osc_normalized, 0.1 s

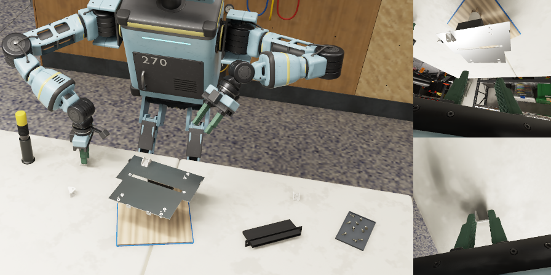R 381 -239 31, 0 0 -100, 100 10 0, 22. L 448 187 305, 54 -45 -71, 64 77 0, 48. Base. Camera 1799 350 1291, -79 -9 -60, -16 98 7

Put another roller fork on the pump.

[-0.001, 0.000, 0.003, 0.000, 0.000, 0.000, 0.75, 0.000, -0.003, 0.000, -0.009, 0.007, 0.007, 0.13, 0.000, 0.000, 0.000]
